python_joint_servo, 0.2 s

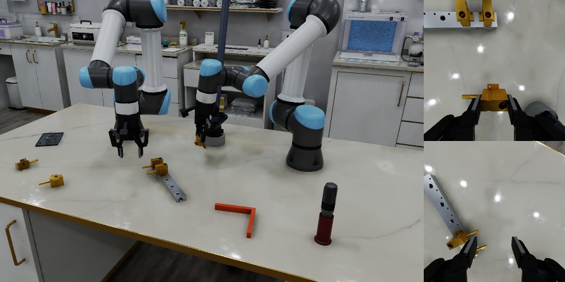R joints 19 6 118 125 90 -4, 463 -142 128, 2 0 -100, 39 -92 1, 59. L joints 44 -7 132 130 81 -3, 221 26 131, -5 -17 -98, -73 -67 15, 42. Camera 1453 545 674, -86 -33 -39, -36 93 1
right.servo_j([0.329, 0.098, 2.068, 2.185, 1.576, -0.068])
right.gripper.move(0.059)
left.servo_j([0.768, -0.118, 2.303, 2.270, 1.413, -0.045])
left.gripper.move(0.042)

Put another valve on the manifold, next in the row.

right.servo_j([0.273, 0.099, 2.063, 2.190, 1.577, -0.010])
right.gripper.move(0.064)
left.servo_j([0.764, -0.079, 2.255, 2.263, 1.436, -0.210])
left.gripper.move(0.032)
